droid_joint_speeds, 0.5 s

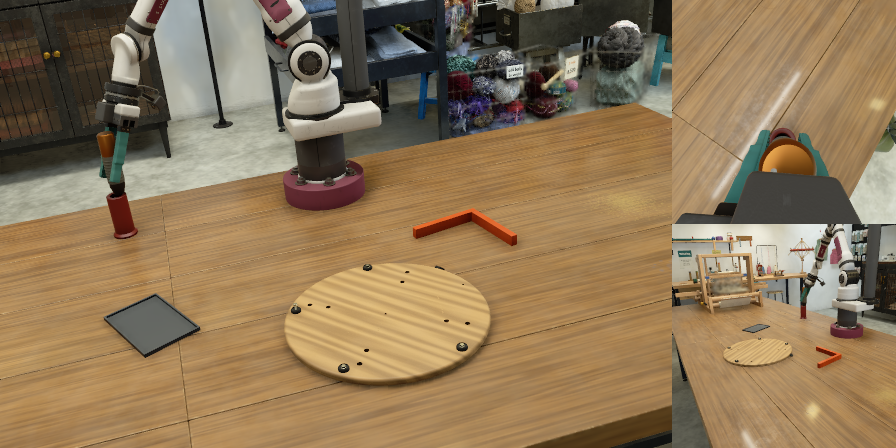R joints 99 22 121 36 27 -82, -1 -418 131, 21 -36 -91, -88 -48 -2, 32. Camera 1395 -280 634, -88 19 -45, 25 96 -10

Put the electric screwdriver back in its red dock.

[0.02, 0.00, -0.01, -0.01, 0.01, -0.01, 1.00]
